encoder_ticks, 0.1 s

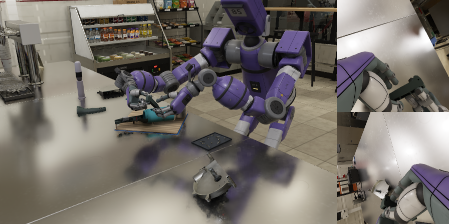R joints 85 32 -19 63 102 -77 70, 660 -162 197, -7 98 16, 67 17 -73, 3, tips 16 34 124, 16 60 125, 7 45 63, -10 43 56. L joints 87 6 -44 92 33 -71 125, 632 -137 171, 22 -93 -29, -71 -35 61, 32, tips 15 -23 124, 24 -70 126, 7 -70 125, -10 -40 66. Torso joints 306. Base. Camera 1498 651 572, -72 -61 -34, -64 77 -2
3020,2414,1834,2760,3211,1169,2841,3,16,34,124,16,60,125,7,45,63,-10,43,56,3034,2116,1551,3097,2423,1236,3473,32,15,-23,124,24,-70,126,7,-70,125,-10,-40,66,306,0,0,2048

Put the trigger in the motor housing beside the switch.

3037,2422,1835,2722,3214,1139,2785,0,18,49,119,19,44,119,7,45,63,-10,43,56,3048,2172,1537,3140,2465,1234,3494,32,15,-24,124,24,-71,126,7,-70,125,-10,-41,66,305,0,0,2048
